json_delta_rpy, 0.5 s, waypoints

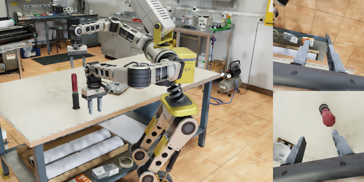R 497 -227 268, 0 -1 -100, 99 17 0, 58. L 421 195 163, 1 0 -100, 86 51 1, 38. Base. Camera 454 1394 730, -18 -91 -37, -98 19 1

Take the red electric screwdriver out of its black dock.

{"right": {"position": {"x": 25.1, "y": 24.6, "z": -3.1}, "rotation": {"roll": 0.1, "pitch": -0.2, "yaw": 0.1}}, "left": {"position": {"x": 0.0, "y": -0.1, "z": 0.0}}}
